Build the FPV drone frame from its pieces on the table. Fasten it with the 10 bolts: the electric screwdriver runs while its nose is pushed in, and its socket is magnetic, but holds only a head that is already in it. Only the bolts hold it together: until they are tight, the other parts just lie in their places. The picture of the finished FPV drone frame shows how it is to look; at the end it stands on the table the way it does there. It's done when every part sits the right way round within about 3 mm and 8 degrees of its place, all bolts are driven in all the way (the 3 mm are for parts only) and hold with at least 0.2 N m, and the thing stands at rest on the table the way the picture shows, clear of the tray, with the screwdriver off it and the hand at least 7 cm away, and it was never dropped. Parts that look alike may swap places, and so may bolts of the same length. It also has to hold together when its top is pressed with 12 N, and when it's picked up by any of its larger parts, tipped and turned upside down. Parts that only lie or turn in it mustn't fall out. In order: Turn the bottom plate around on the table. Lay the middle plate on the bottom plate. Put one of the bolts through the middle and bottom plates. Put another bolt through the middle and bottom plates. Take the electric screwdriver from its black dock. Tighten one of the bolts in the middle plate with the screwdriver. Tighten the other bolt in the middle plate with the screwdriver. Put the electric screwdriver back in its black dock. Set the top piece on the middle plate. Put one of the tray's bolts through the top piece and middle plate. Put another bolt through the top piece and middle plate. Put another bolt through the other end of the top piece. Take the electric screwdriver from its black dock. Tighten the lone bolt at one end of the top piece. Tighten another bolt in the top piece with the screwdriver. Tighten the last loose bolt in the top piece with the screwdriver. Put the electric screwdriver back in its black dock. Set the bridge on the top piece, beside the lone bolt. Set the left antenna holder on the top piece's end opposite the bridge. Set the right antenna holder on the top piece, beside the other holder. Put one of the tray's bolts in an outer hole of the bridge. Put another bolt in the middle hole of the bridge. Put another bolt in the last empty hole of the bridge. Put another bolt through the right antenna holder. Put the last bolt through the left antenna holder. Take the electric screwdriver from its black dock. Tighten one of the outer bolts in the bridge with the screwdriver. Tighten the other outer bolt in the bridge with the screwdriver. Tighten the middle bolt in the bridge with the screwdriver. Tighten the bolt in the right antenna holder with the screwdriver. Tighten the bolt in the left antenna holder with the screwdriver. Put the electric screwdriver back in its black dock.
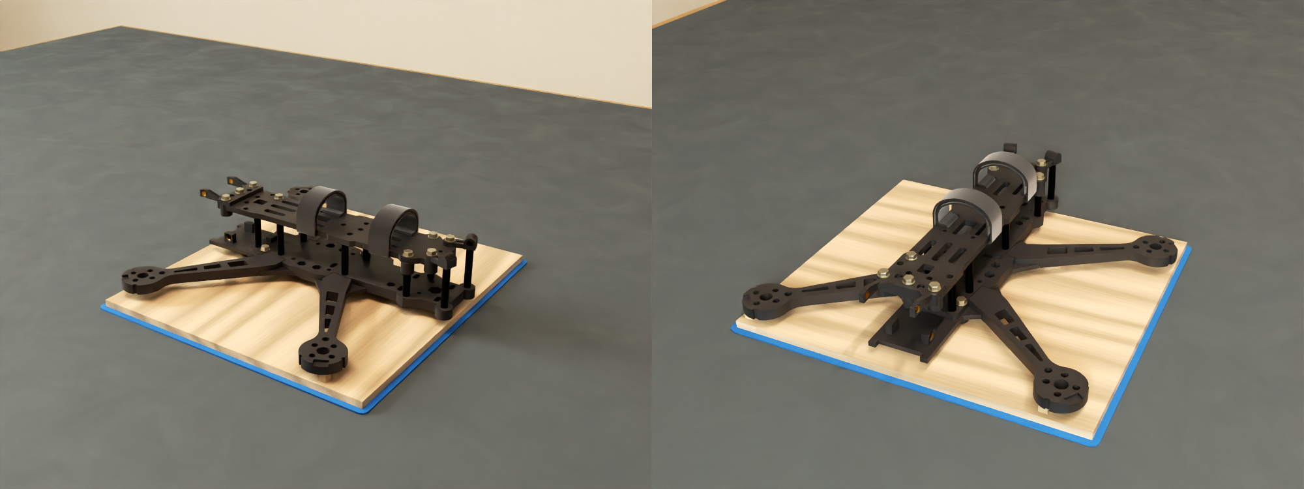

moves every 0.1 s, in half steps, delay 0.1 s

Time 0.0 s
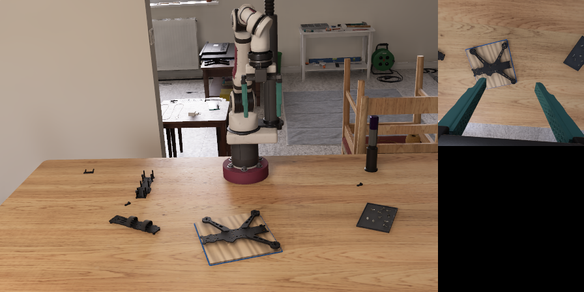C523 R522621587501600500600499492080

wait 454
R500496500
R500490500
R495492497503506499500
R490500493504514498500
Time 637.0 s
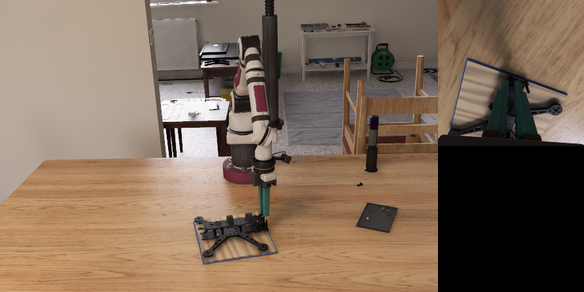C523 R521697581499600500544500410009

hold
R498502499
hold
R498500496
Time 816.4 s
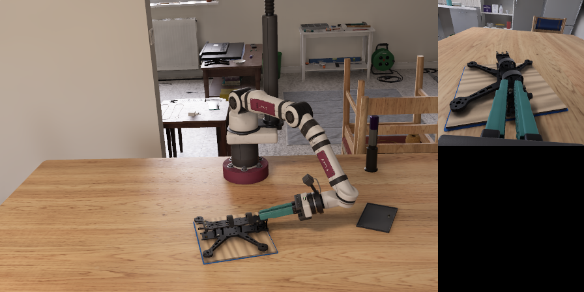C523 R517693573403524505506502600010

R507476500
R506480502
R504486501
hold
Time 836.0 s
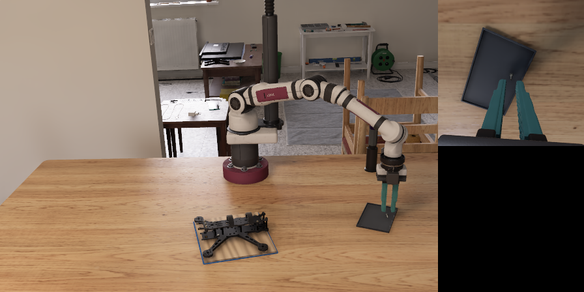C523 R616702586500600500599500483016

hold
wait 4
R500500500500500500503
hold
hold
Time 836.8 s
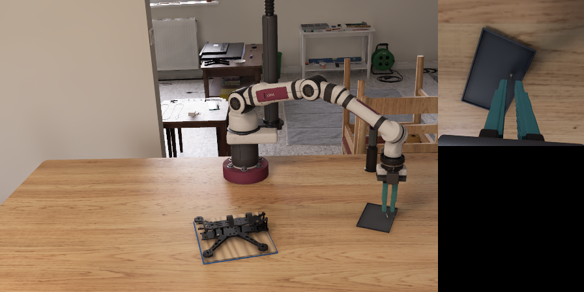C523 R616702586500600500599500483014

R500500500500500500497
hold
hold
hold
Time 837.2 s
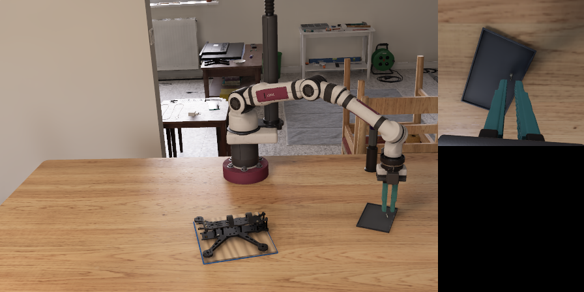C523 R616702586500600500599500483012

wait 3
R502500501500500500503
hold
R500500500
R498500499500500500497
hold
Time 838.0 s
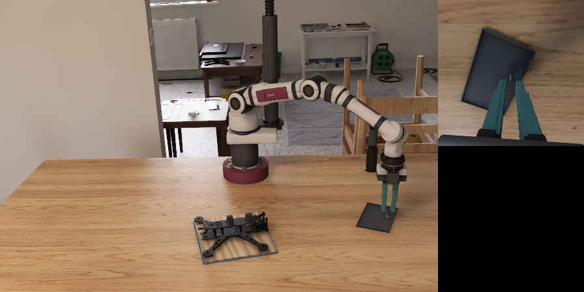C523 R616702586500600500599500483015

R500500500
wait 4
R500500500500500500503
hold
hold
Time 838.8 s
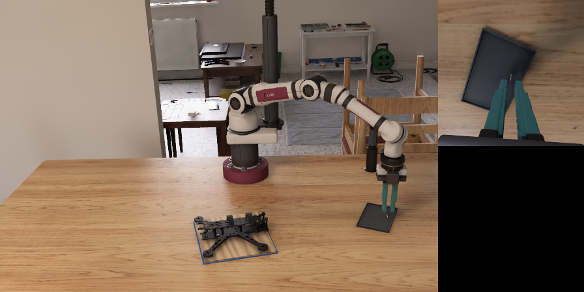C523 R616702586500600500599500483012

hold
R500500500500500500497
hold
hold
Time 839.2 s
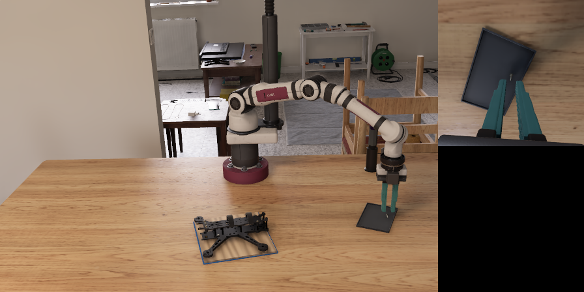C523 R616702586500600500599500483013

hold
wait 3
R500500500500500500503
hold
R500500500500500500497
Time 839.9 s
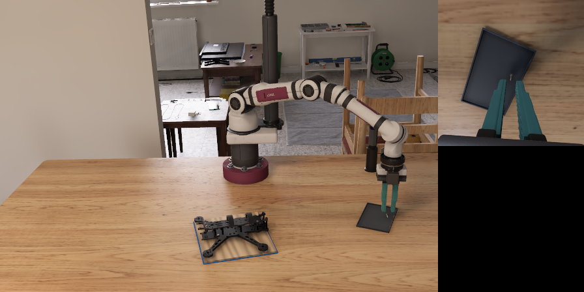C523 R616702586500600500599500483015

hold
hold
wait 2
R501502503
R502508508
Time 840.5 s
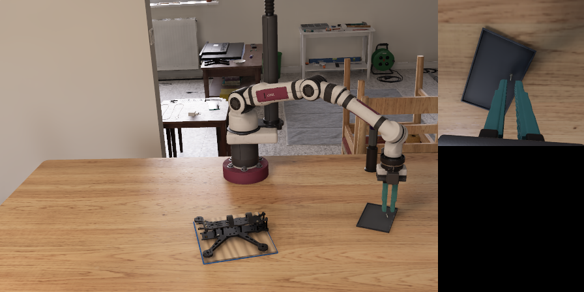C523 R616702586500600500599500483012

R501514513500500500503
R502520516
R502520516
R503518509501502498496
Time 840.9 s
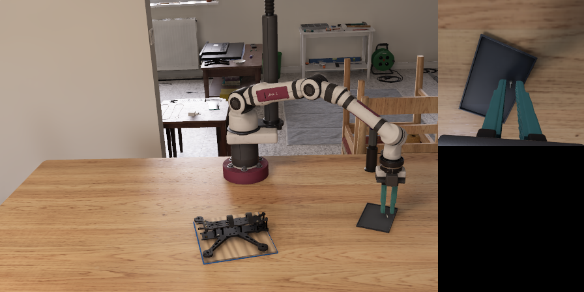C523 R616706590500600500599500483015

R502514504
R500510500500500500500
R499506502500498500489
R500502500500500500500
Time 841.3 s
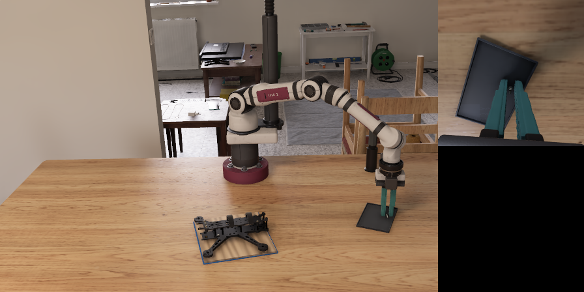C523 R616708590500600501599500483007

hold
hold
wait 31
R499496502
R497486501500498500500
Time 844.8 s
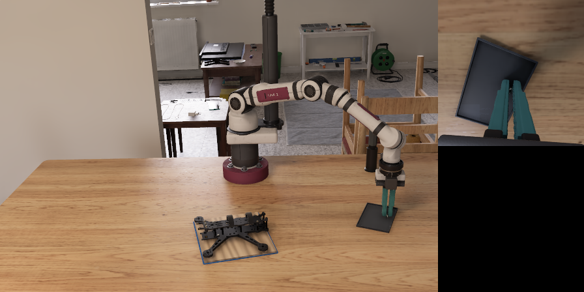C523 R616708590500600501598500483006

R492474497498496503500
R481466492497492508500
R464464485497482512500
R447468479495472518500
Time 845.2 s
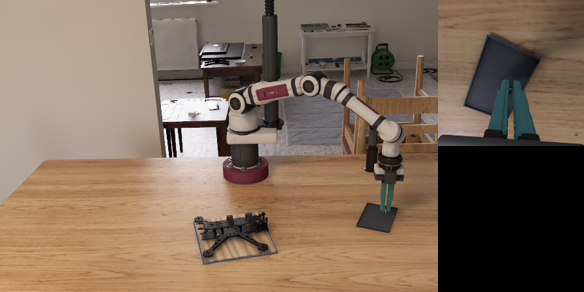C523 R612701589496600499599504490006

R427474472494464527500
R412482469494458534500
R405486469496454538500
R402488470499452540500
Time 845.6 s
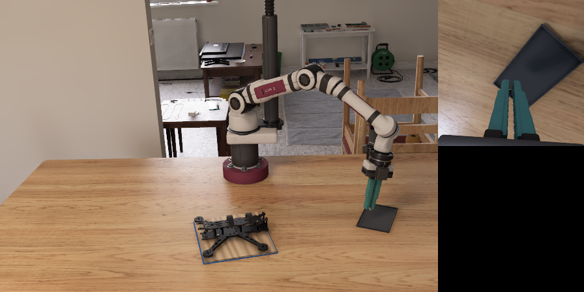C523 R595697583477597491595524519006

R398488472502452543500
R399488475505452547500
R398488479508452549500
R397488484514454551500
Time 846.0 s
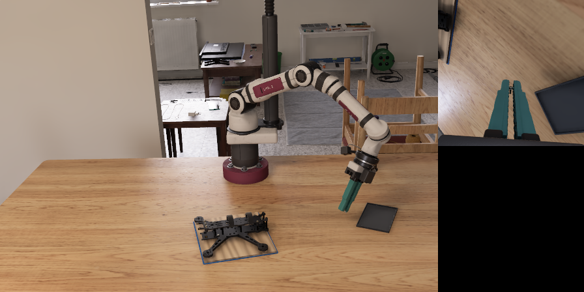C523 R574695578453587482571549550006

R397486488517454553500
R397486491522454553500
R398488494527454557500
R399488497530456559500
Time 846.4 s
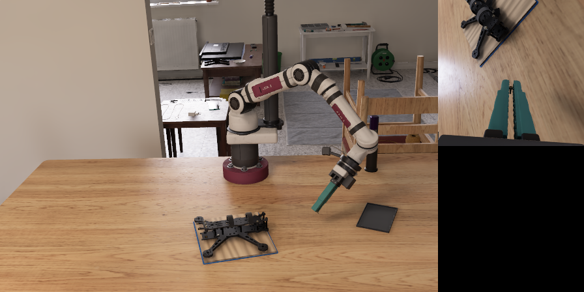C523 R552692576432569475529557577006

R399488499535456560500
R402488502537458559500
R407488505542462560500
R412488508543464558500
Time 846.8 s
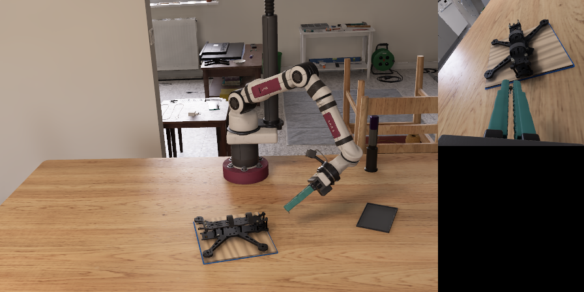C523 R534690576418548468487540591006

R424494509540470551500
R437502508536476544500
R454508507528484531500
R469510506518490520500
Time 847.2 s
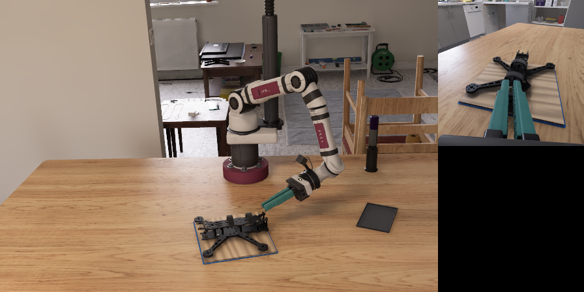C523 R518690578412528460459502591006

R486510503508494510500
R494510501
R500506500
hold
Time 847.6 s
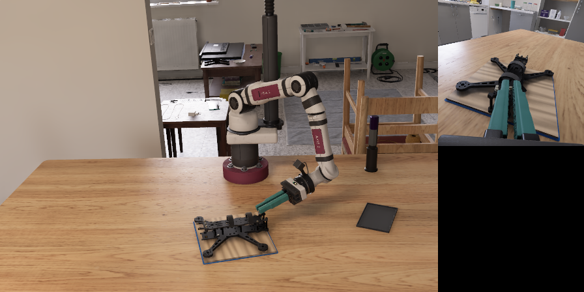C523 R516692578412525459457497590006

hold
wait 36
R500502500
R499504502499500502500
R499504502
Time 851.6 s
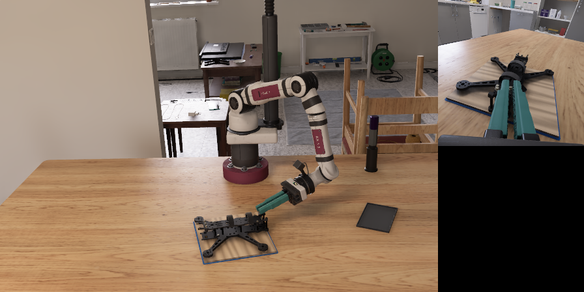C523 R516692578412525459457497590006

R500504500
R500506500
hold
R500504500
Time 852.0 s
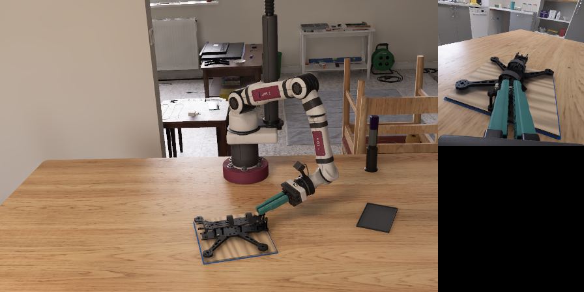C523 R516693579412524459457498590006

hold
hold
R500500500
hold
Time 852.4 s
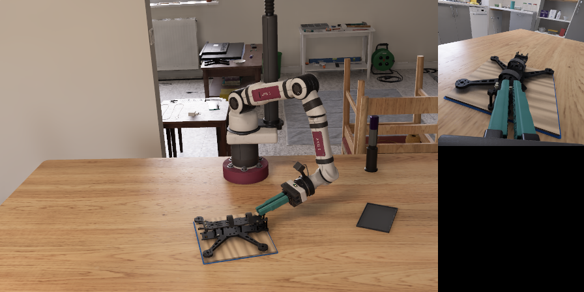C523 R516693579412525459457498590006

hold
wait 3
R500502500
R500504500
R500504500500500500515
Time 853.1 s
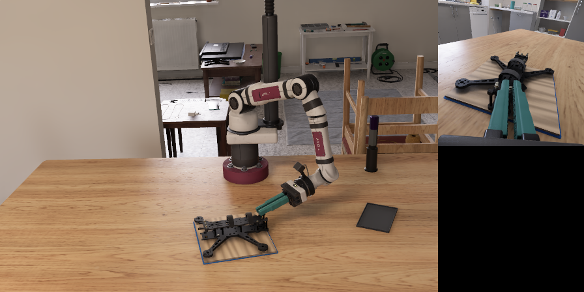C523 R516693579412524459457498590006

R500502500500500500504
hold
R500496500
R500490500
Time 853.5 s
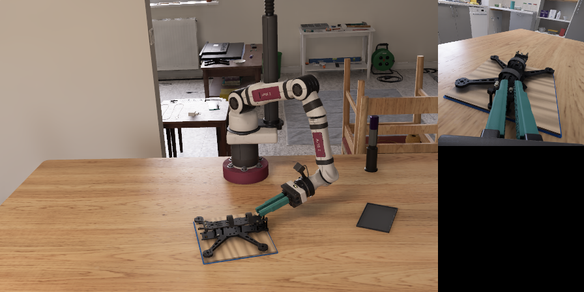C523 R516694579412524459457498590010

R502482501
R506476502
R506478502
R505482503
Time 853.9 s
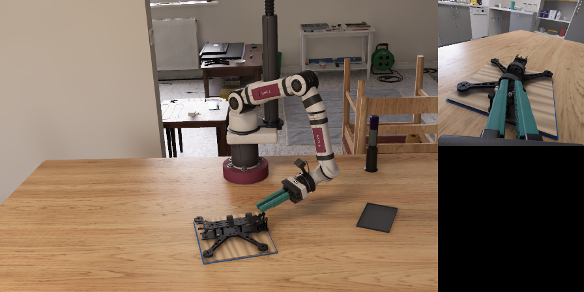C523 R517689579412525459457498590010

R503490502
hold
hold
hold
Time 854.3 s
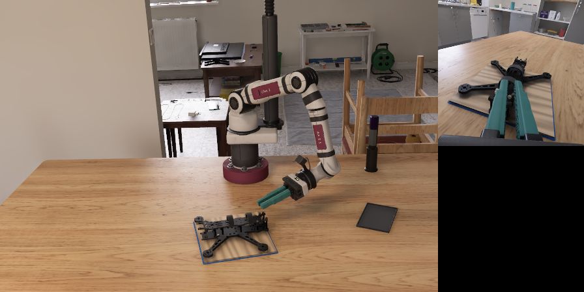C523 R517688579412525459457497590010

hold
hold
hold
hold
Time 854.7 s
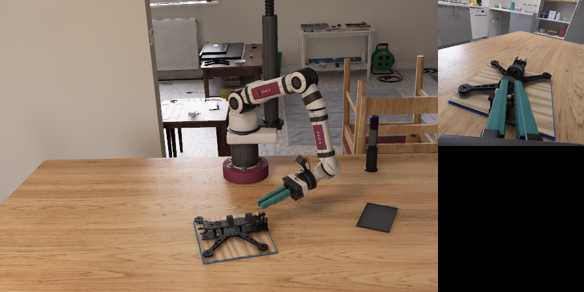C523 R517688579412524459457498590010

hold
hold
hold
hold
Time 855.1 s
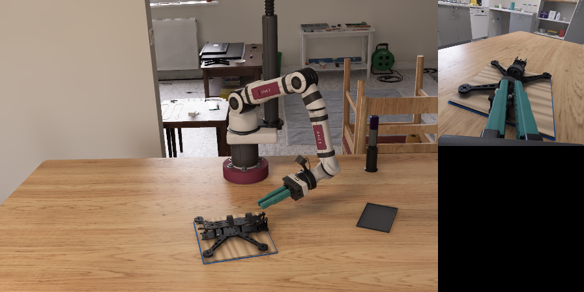C523 R517688579412524459457498590010

hold
hold
hold
hold
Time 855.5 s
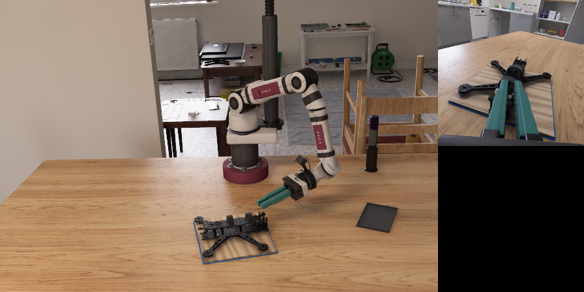C523 R517688579412524459457498590010

hold
hold
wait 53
R500498500
R500492500
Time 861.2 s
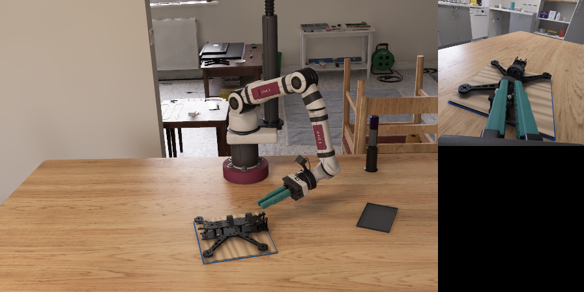C523 R517688579412524459457498590010

R500484500
R503470499
R510456500499500497505
R526450501494502491500
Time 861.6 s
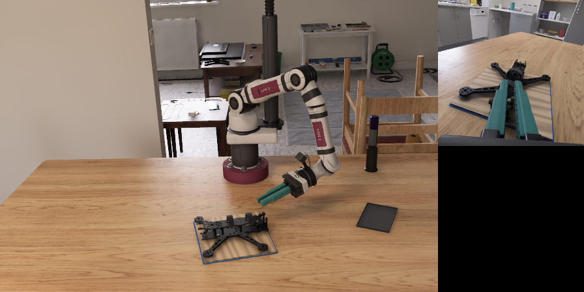C523 R518683579412525459457498590010

R548452501490502486504
R570460504487504479500
R588470506486504471500
R598478513486504467500
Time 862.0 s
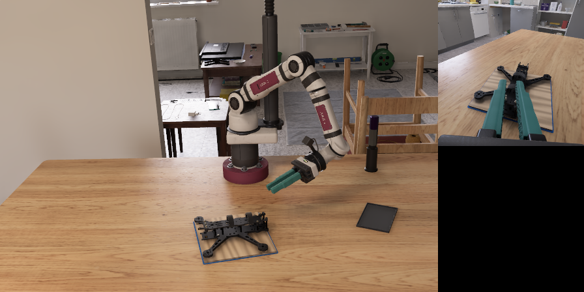C523 R527674579415531458458508591015

R601482518487504465506
R601484522489504463500
R599484526491504463508
R597482532496502463500
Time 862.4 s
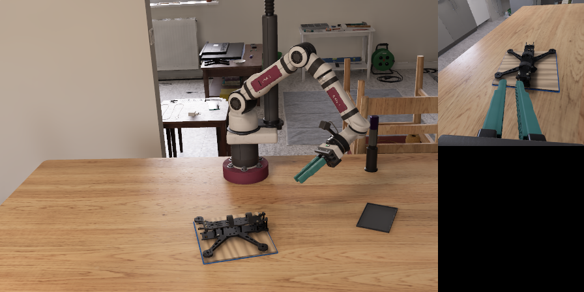C523 R551670584425550457467528590022

R595482538497502464503
R593484544499502466500
R592486550504502466500
R590486556505502467500
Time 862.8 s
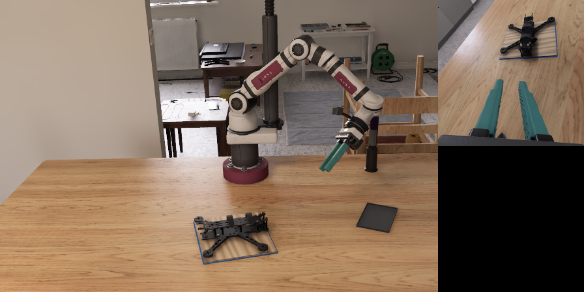C523 R571666592439566456476537590025

R585484560507500468505
R583484563509500470500
R581484569511500469503
R576484573512500472500
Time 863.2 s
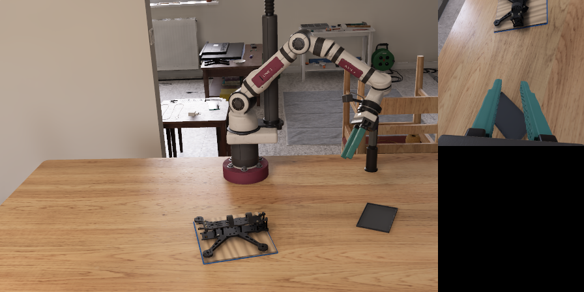C523 R590662605455580460485537591033

R572486575513498473500
R567486579515498474500
R563484581516498477505
R561484585517498478500
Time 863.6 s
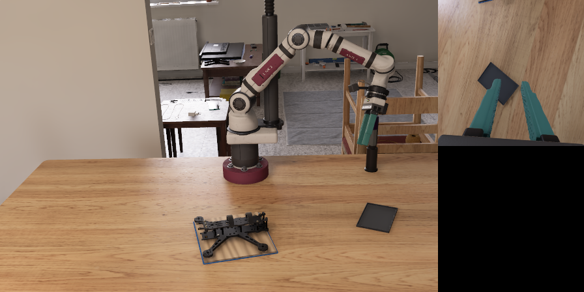C523 R603659619470589466490532594033

R556486589519498479500
R551486592520496482500
R546486596520496482505
R541484600521496483500
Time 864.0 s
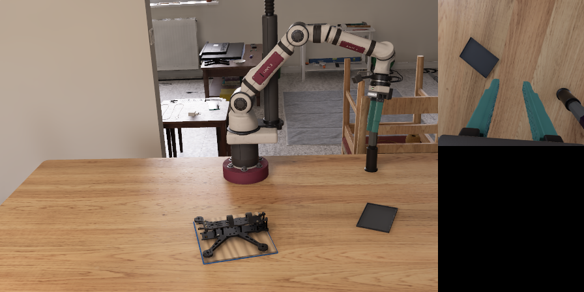C523 R616655640486596478491521597043

R537484602522496486500
R530488598522496488500
R525494592521496490503
R519500578518496491500
